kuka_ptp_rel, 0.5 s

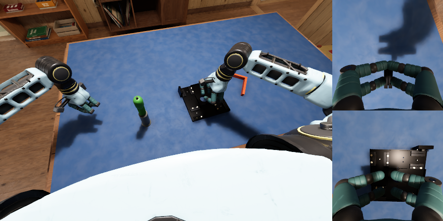R joints 32 73 -45 120 81 -81 35, 382 -264 866, -2 20 -98, 99 10 0, 10, tips 19 -13 109, 19 13 109, -19 13 109, -19 -13 109. L joints 64 56 -76 102 76 -92 -77, 443 270 853, -11 6 -99, 51 86 0, 0, tips 19 5 108, 19 -6 108, -19 -10 108, -19 13 108. Torso joints 691. Base. Camera 114 -14 1369, 43 -10 -90, -22 -97 0

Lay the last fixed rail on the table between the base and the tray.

R: PTP_REL {A1 -0.03, A2 0.08, A3 0.01, A4 0.10, A5 0.01, A6 0.04, A7 0.05}
R: GRIP(9.4)
L: PTP_REL {A1 6.58, A2 -10.23, A3 2.00, A4 -17.91, A5 0.36, A6 -5.20, A7 -8.33}
L: GRIP(0.2)
